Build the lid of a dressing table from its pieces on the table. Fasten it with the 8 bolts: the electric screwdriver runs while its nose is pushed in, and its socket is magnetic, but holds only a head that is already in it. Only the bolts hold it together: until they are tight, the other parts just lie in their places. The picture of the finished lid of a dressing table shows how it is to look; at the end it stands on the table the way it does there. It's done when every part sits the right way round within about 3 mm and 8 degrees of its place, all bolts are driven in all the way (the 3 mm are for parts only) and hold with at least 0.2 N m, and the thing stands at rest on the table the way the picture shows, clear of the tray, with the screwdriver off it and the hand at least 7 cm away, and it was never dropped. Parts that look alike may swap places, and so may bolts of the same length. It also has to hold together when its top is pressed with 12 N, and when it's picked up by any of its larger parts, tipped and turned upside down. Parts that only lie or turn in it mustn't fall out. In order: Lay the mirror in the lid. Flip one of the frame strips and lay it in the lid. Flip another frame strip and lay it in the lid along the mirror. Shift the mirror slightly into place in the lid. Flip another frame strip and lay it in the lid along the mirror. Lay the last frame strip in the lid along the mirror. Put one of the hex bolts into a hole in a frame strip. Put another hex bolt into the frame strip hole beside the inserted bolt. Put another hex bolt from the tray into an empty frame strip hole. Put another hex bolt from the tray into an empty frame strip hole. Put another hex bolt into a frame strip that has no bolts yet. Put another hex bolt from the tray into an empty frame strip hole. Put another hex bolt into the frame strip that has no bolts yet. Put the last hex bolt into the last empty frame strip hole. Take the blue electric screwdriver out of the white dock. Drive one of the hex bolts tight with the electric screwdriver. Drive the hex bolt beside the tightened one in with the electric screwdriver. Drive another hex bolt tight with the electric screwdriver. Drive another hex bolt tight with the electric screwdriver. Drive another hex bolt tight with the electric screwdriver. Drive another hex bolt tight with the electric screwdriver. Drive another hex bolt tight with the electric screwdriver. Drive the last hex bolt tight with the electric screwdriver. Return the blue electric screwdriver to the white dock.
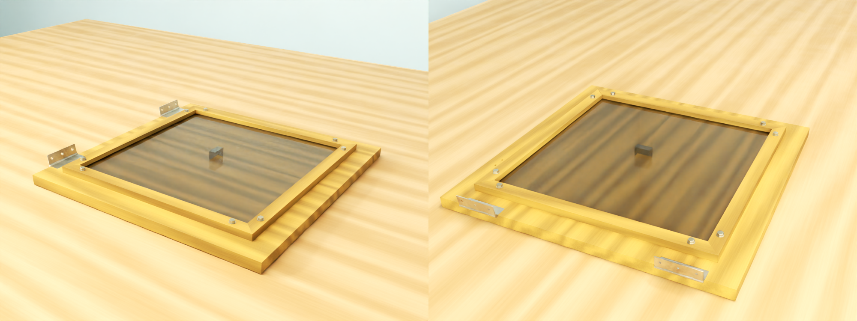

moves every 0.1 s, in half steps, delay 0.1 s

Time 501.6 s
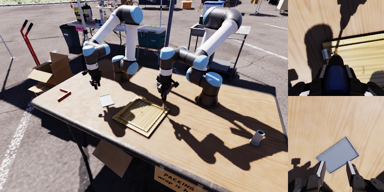C538 R408661492500600500520500598041 L533652453500600500432500427033

L488480529
L492498524501500499500
L493500517
L497500508
L498500504
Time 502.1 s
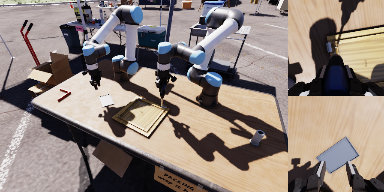C538 R408661492500600500520500598041 L530648460501600500432500427033

hold
hold
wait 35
L500500500
L503504497
L504506496
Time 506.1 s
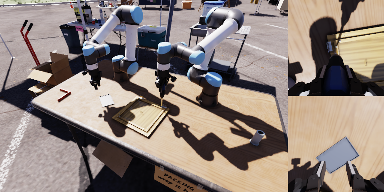C538 R408661492500600500520500598041 L530649461501600500432501427033

L504508496
L504508496
L503508497
L500508500
L500508500
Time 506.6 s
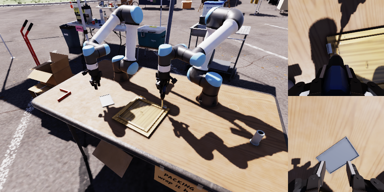C538 R408661492500600500520500598041 L531651460501600500432501427033

L500508500
L500510500
hold
hold
L500504500
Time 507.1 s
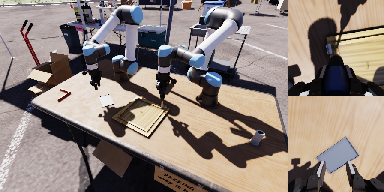C538 R408661492500600500520500598041 L531653460501600500432501427033

L500506500
hold
L500506500
hold
L500506500
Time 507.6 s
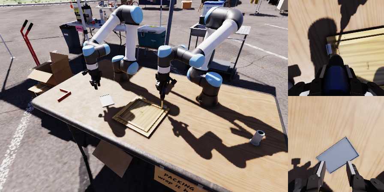C538 R408661492500600500520500598041 L531653460501600500432501427033

L501508501
hold
hold
hold
L500506500
